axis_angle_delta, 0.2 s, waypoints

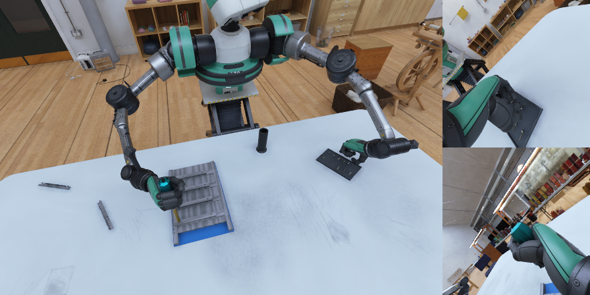R 617 -259 213, 17 98 4, 97 -18 19, 0, tips 37 65 102, 20 36 71, 5 34 71, -9 29 68, -20 28 67. L 509 382 29, -7 -3 -100, 100 -7 -6, 0, tips 17 -37 106, 18 -58 108, 7 -43 74, -10 -40 66, -22 -39 60. Base. Camera 956 -221 694, -70 12 -71, 21 98 -5

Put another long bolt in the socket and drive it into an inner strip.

right position: 0.0 0.0 -0.5; rotation: 1.00 0.01 0.04 0.7; thumb: -0.3 0.9 -0.5; index: 0.2 0.9 -1.7; middle: -0.1 1.0 -1.7; ring: -0.1 1.1 -1.7; little: -0.2 1.1 -1.9
left position: 0.0 0.0 0.0; gripper: 0.0; thumb: 0.0 -0.1 0.0; index: 0.0 0.1 0.0; middle: 0.0 0.0 0.0; ring: 0.0 0.0 0.0; little: 0.0 0.0 0.0
base: 0.0 0.0 0.0
